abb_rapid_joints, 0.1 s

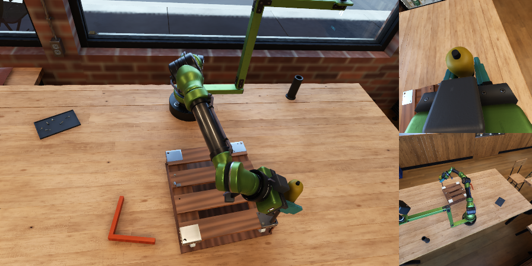R joints 14 55 36 55 3 84 -116, 564 192 207, 0 82 -58, 100 0 0, 40. Camera 837 -120 778, -66 14 -74, 12 99 8
MoveAbsJ [14.4,55.0,35.6,54.8,3.0,83.9,-116.3], vmax, fine, tool0;
g_MoveTo 40.2;

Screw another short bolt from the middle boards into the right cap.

MoveAbsJ [14.4,55.4,35.5,55.0,3.0,83.6,-116.4], vmax, fine, tool0;
g_MoveTo 24.1;
